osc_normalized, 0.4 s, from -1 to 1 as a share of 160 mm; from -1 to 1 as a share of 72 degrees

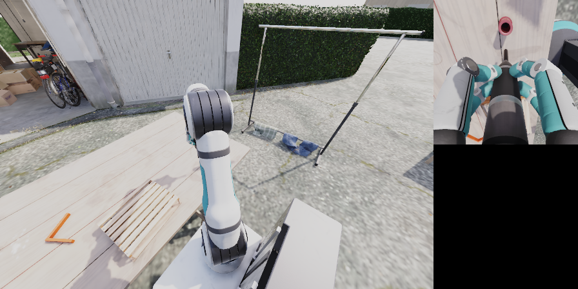R 489 -313 1029, 0 1 -100, -52 85 1, 28, tips 0 -23 145, 22 -8 145, 13 17 144, -13 17 144, -20 -7 144. Base. Head -52 42. Camera -6 119 1590, 46 -58 -67, -78 -62 0

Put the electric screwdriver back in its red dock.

[-0.018, -0.170, 0.010, 0.001, -0.001, -0.003, 0.84, 0.000, 0.000, 0.000, 0.000, 0.000, 0.000, 0.000, 0.000, 0.000, 0.000, 0.000, 0.000, 0.000, 0.000, 0.000, 0.000, 0.000, 0.000, 0.000, 0.000]
